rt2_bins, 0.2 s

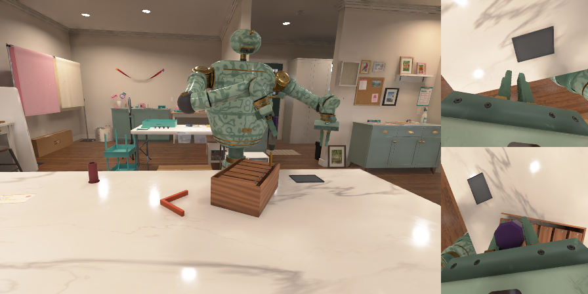R 458 -17 269, 17 40 -90, 93 -37 1, 30. L 379 329 188, 0 -1 -100, -64 -77 1, 13. Base. Camera 1278 -523 417, -93 30 -23, 31 95 2

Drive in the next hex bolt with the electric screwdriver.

0 128 128 128 128 128 128 254 128 128 128 128 128 128 224 128 128 128
